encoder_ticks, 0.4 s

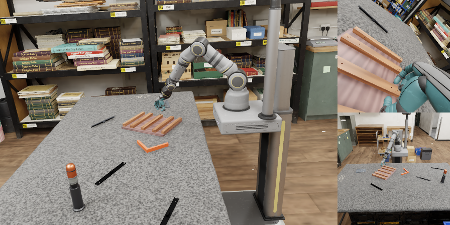R joints 10 41 -19 106 -28 3 56, 497 -236 88, 0 6 -100, 66 -75 -4, 19, tips 14 16 91, 14 59 92, 5 37 63. Torso joints 573. Base. Camera 407 1489 743, 2 -93 -36, -100 0 -6
2164,2518,1834,3249,1732,2080,2682,19,14,16,91,14,59,92,5,37,63,573,0,0,2048

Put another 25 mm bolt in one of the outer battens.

2221,2637,1836,3054,1830,2223,2769,6,15,25,91,15,51,92,5,37,64,573,0,0,2048
